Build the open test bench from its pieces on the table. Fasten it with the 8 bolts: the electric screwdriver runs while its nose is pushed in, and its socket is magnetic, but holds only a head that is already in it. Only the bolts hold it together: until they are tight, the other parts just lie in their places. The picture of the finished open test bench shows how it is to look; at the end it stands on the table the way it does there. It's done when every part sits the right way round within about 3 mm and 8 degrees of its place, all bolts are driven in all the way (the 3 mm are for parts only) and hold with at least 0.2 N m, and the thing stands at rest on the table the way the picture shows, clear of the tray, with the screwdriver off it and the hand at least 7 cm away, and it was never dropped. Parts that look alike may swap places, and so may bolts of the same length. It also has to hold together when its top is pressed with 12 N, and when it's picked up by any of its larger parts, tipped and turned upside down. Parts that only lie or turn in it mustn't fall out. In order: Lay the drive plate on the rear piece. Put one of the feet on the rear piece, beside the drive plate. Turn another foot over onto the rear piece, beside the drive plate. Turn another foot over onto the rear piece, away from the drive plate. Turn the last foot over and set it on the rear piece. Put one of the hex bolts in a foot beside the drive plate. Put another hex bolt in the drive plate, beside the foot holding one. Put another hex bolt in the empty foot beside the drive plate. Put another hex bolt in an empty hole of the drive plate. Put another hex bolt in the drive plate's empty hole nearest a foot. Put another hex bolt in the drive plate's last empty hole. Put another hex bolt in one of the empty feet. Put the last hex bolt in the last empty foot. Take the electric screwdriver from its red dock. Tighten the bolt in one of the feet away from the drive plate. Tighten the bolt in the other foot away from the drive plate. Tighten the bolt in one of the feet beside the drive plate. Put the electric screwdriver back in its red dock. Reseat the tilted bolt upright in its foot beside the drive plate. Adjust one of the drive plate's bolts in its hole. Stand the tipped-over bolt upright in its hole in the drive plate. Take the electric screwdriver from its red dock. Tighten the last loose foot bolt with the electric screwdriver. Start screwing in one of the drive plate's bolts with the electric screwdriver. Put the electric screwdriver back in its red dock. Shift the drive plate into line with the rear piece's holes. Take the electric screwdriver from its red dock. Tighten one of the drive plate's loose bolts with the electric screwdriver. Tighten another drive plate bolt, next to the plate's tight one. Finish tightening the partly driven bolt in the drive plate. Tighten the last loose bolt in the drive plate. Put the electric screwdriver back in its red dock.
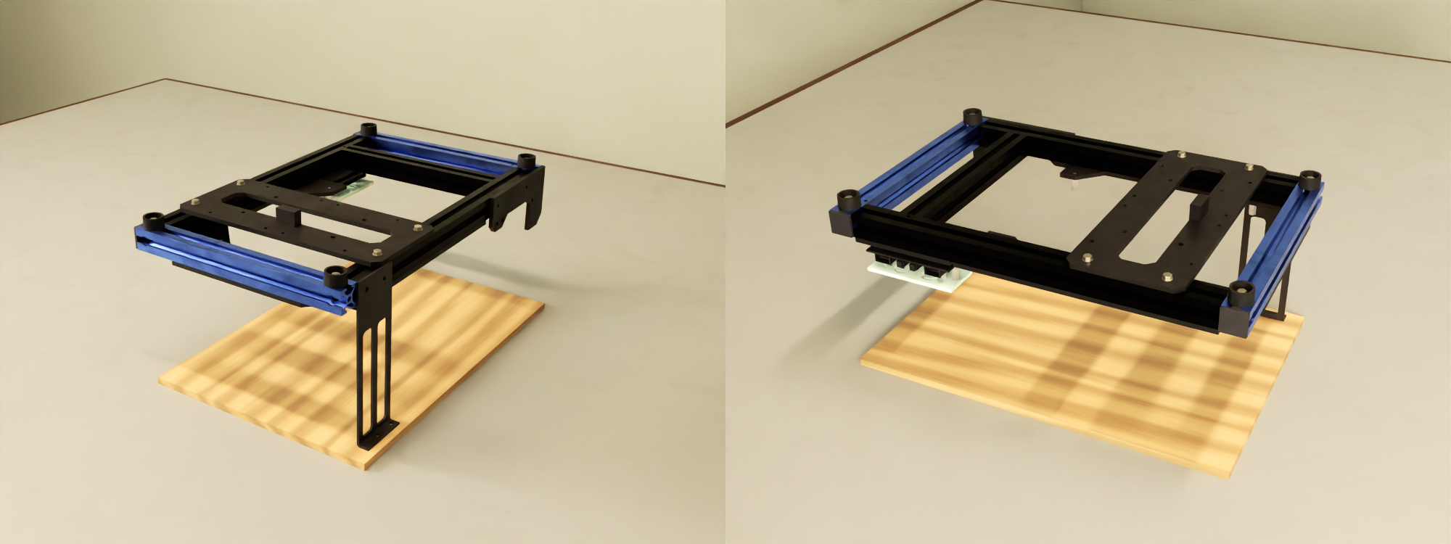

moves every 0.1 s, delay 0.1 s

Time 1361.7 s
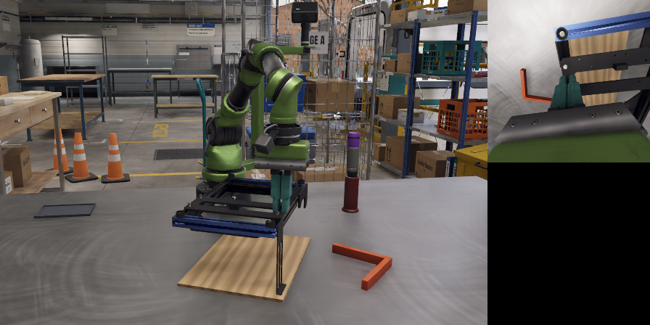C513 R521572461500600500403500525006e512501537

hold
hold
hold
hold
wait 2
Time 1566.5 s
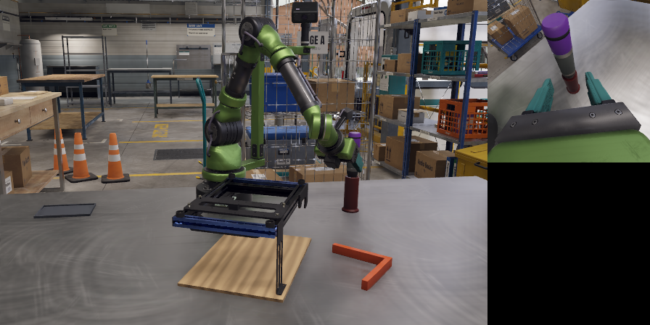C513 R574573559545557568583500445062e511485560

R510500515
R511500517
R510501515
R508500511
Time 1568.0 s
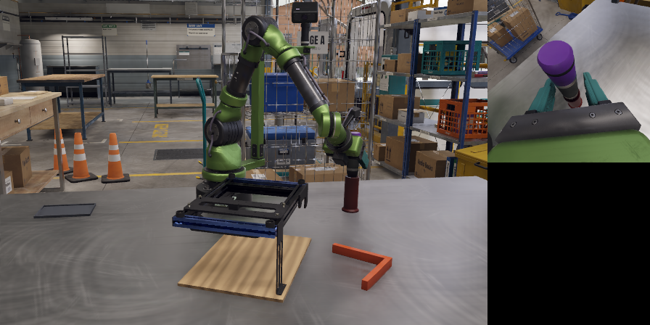C513 R580573569545557568583500445048e513484564

R500500500500500500490
R500500500500500500490
R500500500500500500490
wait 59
R500498500
R500494501
R500488501
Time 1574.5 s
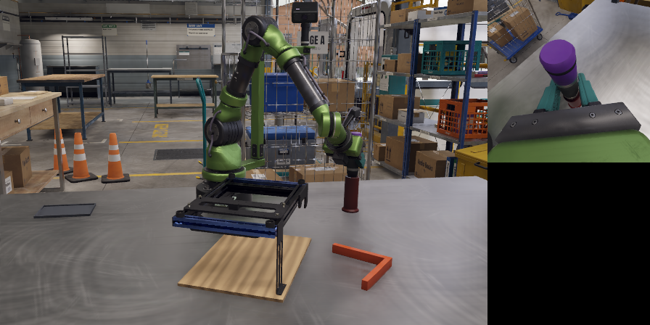C513 R580573569545557568583500445036e513484564

R500482499
R500475499
R499467499
R500463500
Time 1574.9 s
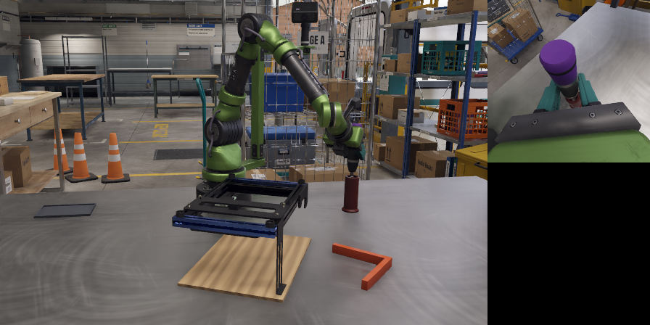C513 R580566569545557568583500445036e509482568

R500462500
R500462500
R500463499
R500467499
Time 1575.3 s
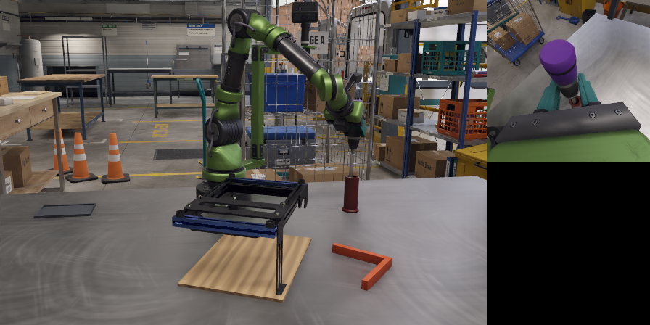C513 R580549569545557568583500445036e503478574

R500473499
R498478496501502500500
R493482489501505500500
R485487480501509500500
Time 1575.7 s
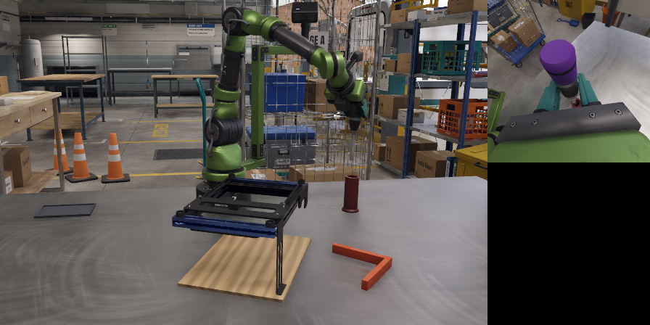C513 R580537568546557568583501444036e499477578

R476493471501513500500
R471498463501516499500
R471499461502517499500
R470499461502517500500
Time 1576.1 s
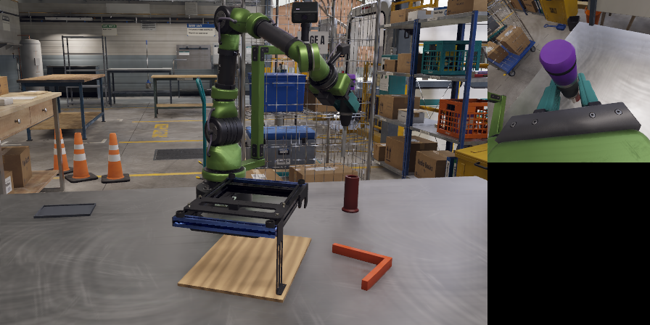C513 R570534556558556559570501429036e493476581

R468499460501517500500
R466499461501517500500
R465500462501517500500
R465500462501517500500
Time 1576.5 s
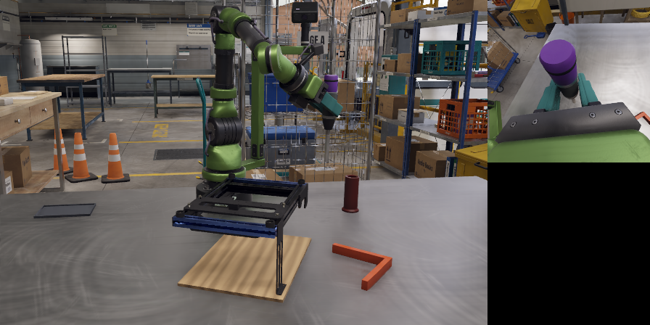C513 R556533538572555542549503413036e489476583

R467499463501517500500
R467498463500517500500
R466498463500517501500
R464498464500516501500
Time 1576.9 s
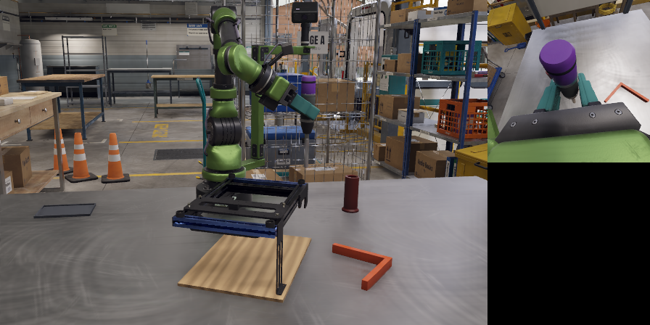C513 R541533521581554523525504403036e488476581

R463499466500516500500
R461499467500517500500
R458501468499517501500
R456501468499516501500
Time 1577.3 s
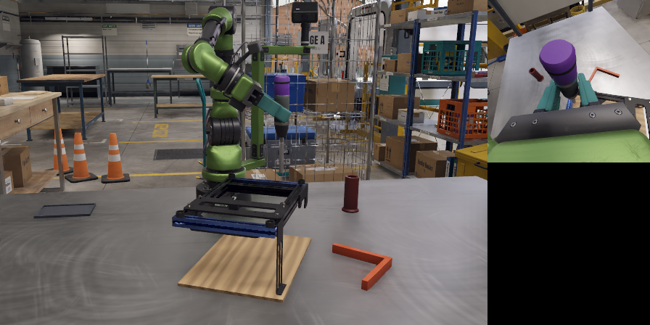C513 R524533506584555502499504400036e488476578

R457499467500516500500
R459498468499517500500
R460498469499517501500
R460498470499517502500
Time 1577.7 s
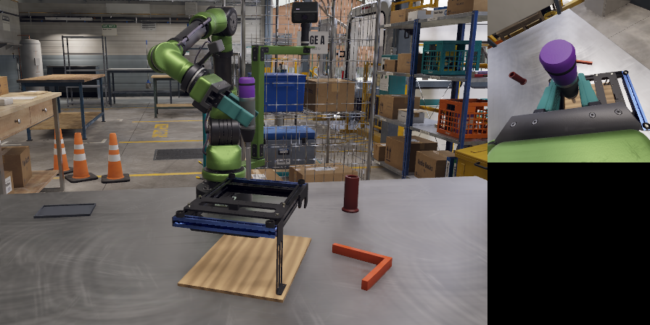C513 R505533491581555480474503403036e487478571

R459499470499516502500
R463500473499515501500
R471501480499512501500
R480502487499508501500
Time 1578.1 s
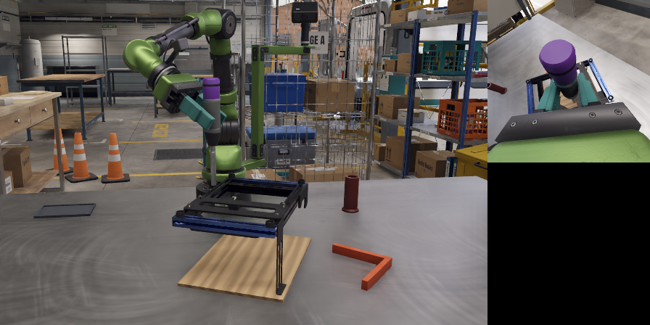C513 R488533478572557461452501412036e486479564

R488504493499504500500
R495504497500502500500
R499502499
R500500500
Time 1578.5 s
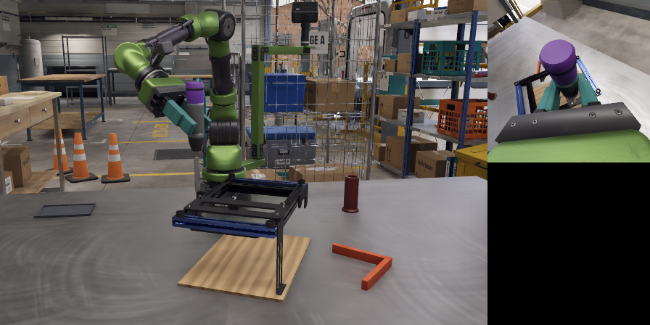C513 R482534474568557455445500417036e485480562

hold
hold
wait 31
R500500501500500499500
R500501501500500498500
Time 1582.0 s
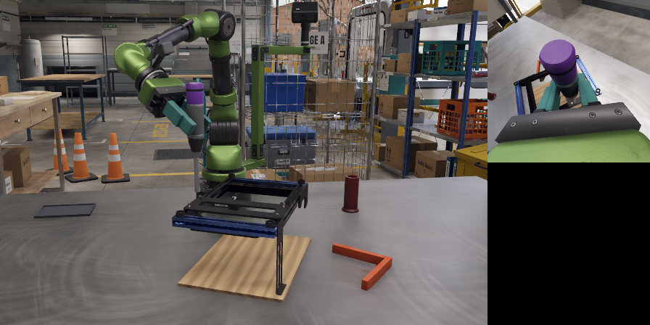C513 R482535474568557455445500417036e485480562

R499502502500500498500
R498502503500500497500
R498503503
R499503503501500498500
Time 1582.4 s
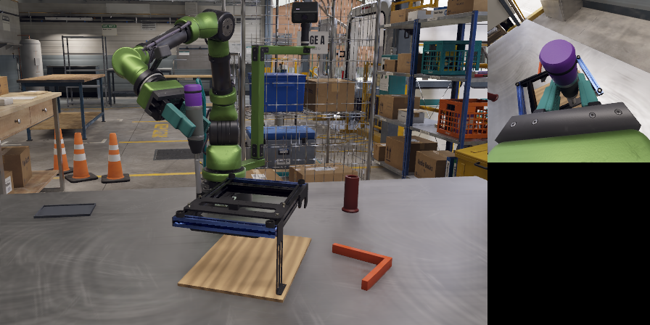C513 R481536475570555455445502417036e485481561

R500502502
R500501502
hold
hold
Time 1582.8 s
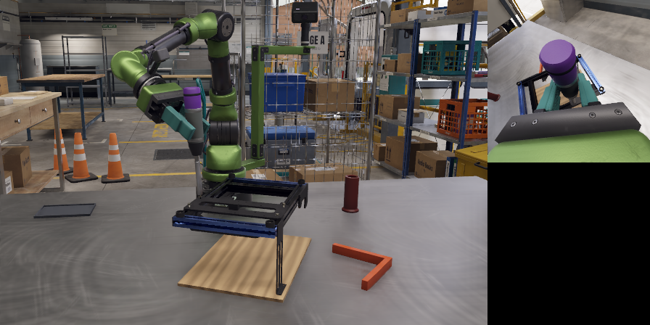C513 R481537476571554455445504417036e485481561

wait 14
R500501500
R500502500
R500503500
hold
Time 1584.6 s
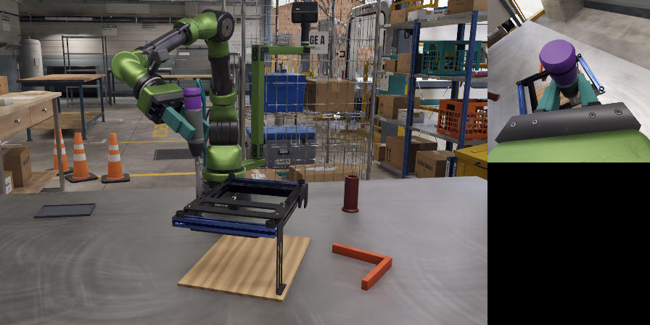C513 R481537476571554455445504417036e485481561

R500502501
hold
R500501500
hold
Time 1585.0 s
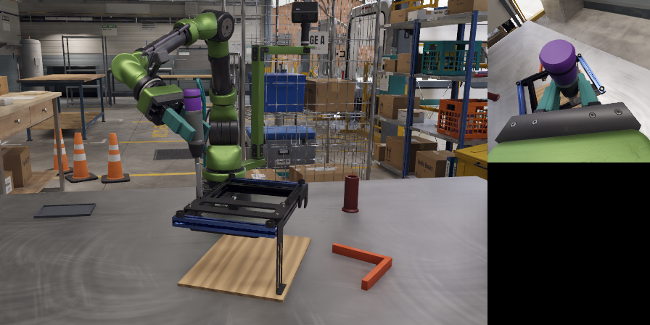C513 R481538476571554455445504417036e485481561

R501500499
hold
hold
hold
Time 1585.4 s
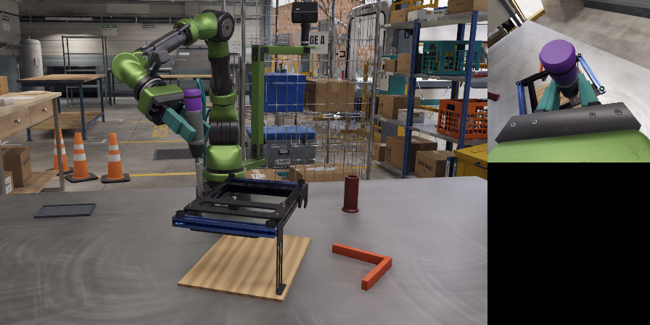C513 R481538476571554455445504417036e485481560

hold
hold
hold
hold
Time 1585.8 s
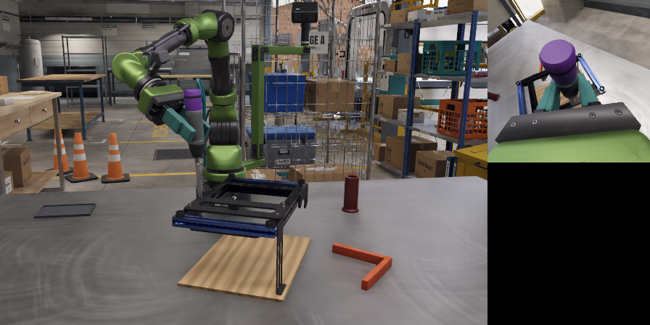C513 R481538476571554455445504417036e485481560

hold
hold
hold
hold
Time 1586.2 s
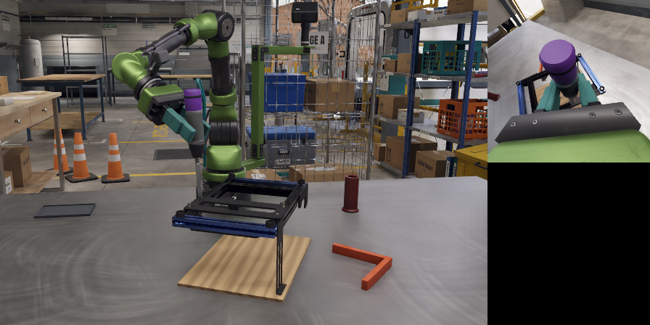C513 R481538476571554455445504417036e485481560

hold
R500501500499500501500
R502503501498500502500
R503505502497500503500
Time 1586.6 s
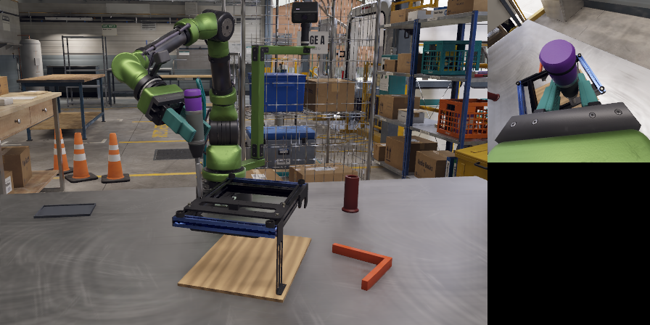C513 R482538476571555455445504417036e485481561

R504505503497500504500
R504505503497500504500
R502506501
R500506500
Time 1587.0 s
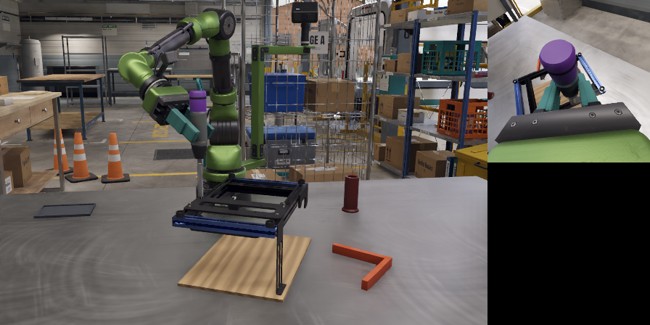C513 R483539477568556453445498417036e485480564

hold
hold
hold
R500506500
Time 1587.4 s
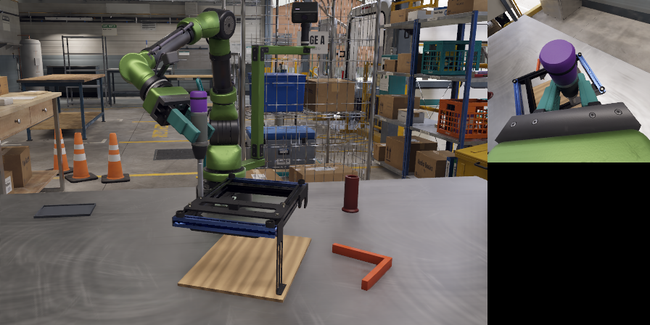C513 R483539478569556453445498417036e485480564

hold
hold
R500506499
hold
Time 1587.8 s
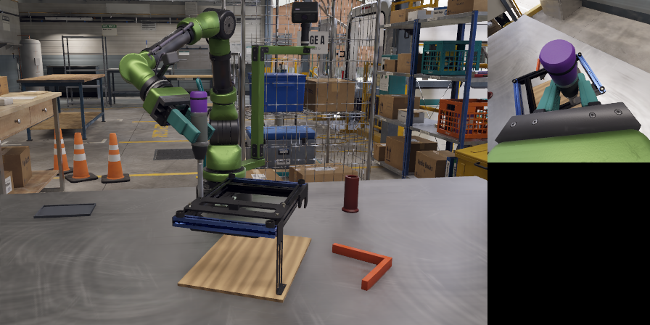C513 R483539478568556453445498417036e485480564

hold
hold
hold
hold
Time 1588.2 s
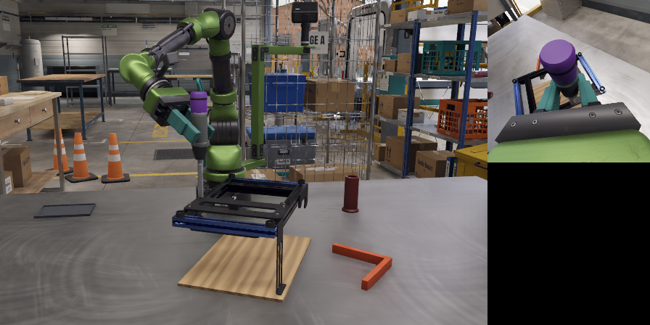C513 R483539478569556453445498417036e485480564

R500506500
hold
hold
R500507499
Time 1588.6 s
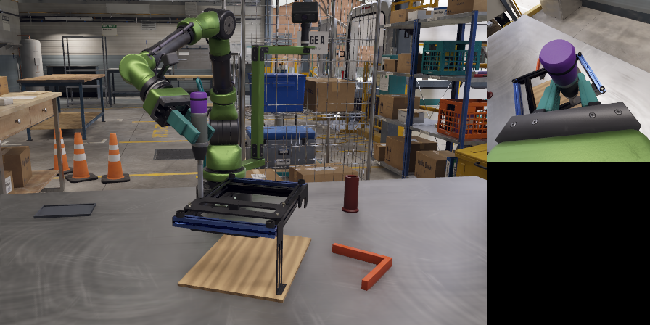C513 R483539478568556453445498417036e485480564

hold
hold
R500506500
hold
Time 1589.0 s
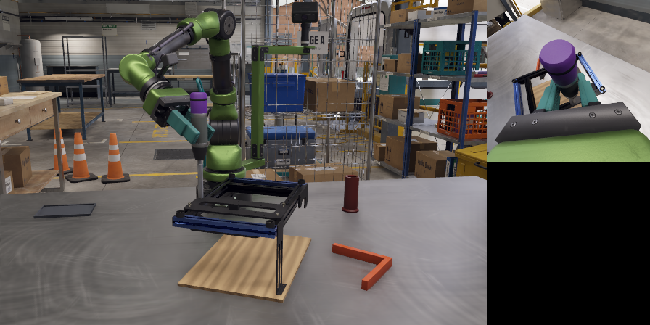C513 R483539477569556453445498417036e485480564

hold
hold
R500506499
hold
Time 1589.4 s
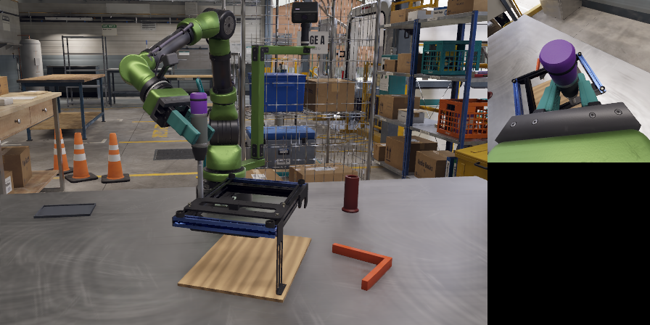C513 R483540478569556453445498417036e485480564

R500506500
hold
hold
hold
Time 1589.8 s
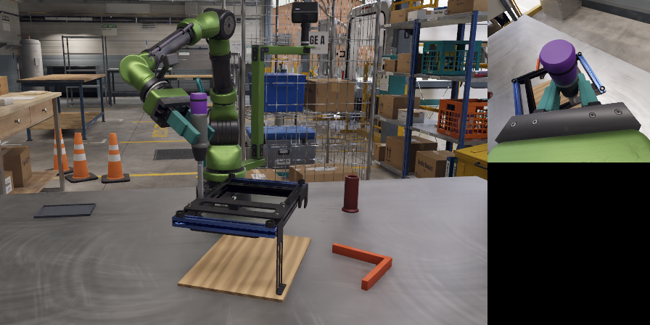C513 R483540478569556453445498417036e485480564

R500506499
hold
hold
R500507499
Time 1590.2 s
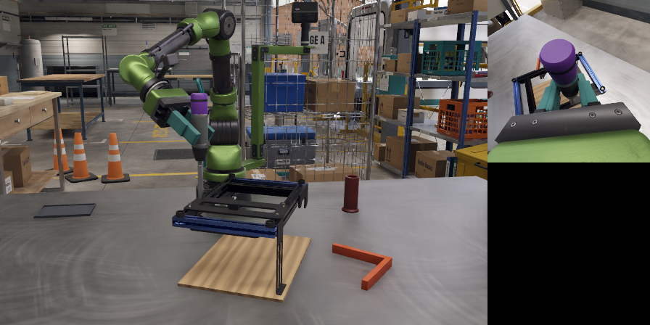C513 R483540478569556454446498416036e485480563

hold
R501506500
hold
hold
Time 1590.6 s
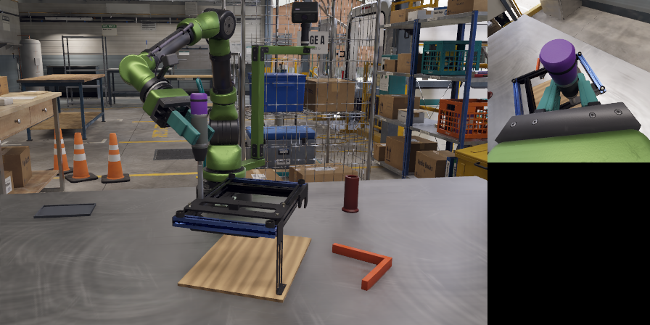C513 R483540478568556453445498417036e485480564

hold
hold
hold
hold
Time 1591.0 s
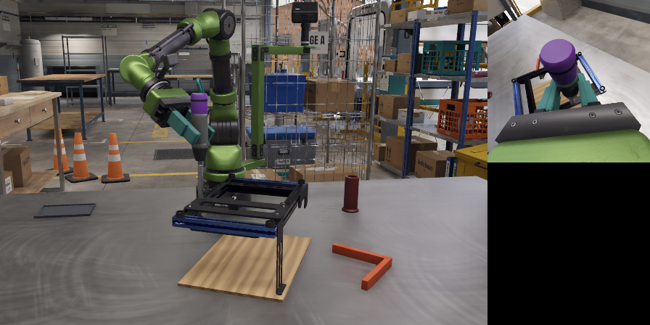C513 R483540478568556453445498417036e485480564

hold
hold
hold
hold
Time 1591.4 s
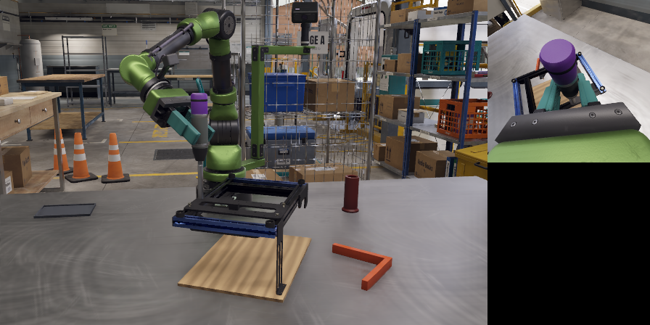C513 R483540478568556453445498417036e485480564

hold
hold
hold
hold
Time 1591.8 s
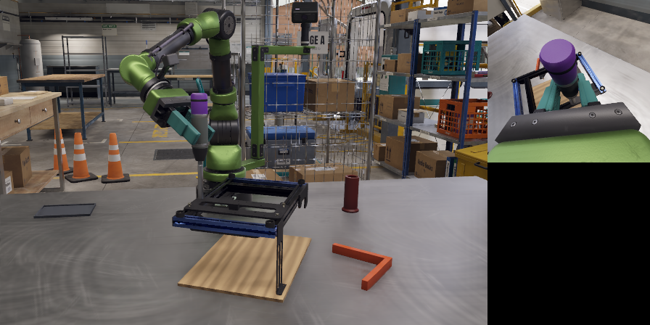C513 R483540478568556453445498417036e485480564

hold
hold
hold
hold
